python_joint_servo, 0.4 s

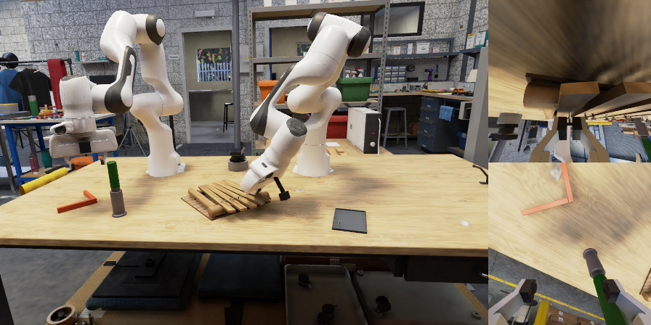R joints 46 2 -55 143 3 36 -46, 521 -441 179, 1 0 -100, -56 83 0, 80. L joints -29 33 48 138 17 31 -123, 456 124 62, -32 -46 -83, 82 -57 -1, 6. Camera 1460 198 436, -96 -11 -26, -10 99 -4
right.servo_j([0.799, 0.030, -0.968, 2.497, 0.046, 0.627, -0.803])
right.gripper.move(0.080)
left.servo_j([-0.497, 0.570, 0.836, 2.414, 0.299, 0.541, -2.148])
left.gripper.move(0.006)

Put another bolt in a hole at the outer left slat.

right.servo_j([0.799, 0.031, -0.968, 2.497, 0.053, 0.629, -0.810])
left.servo_j([-0.499, 0.571, 0.837, 2.419, 0.300, 0.535, -2.150])
left.gripper.move(0.000)
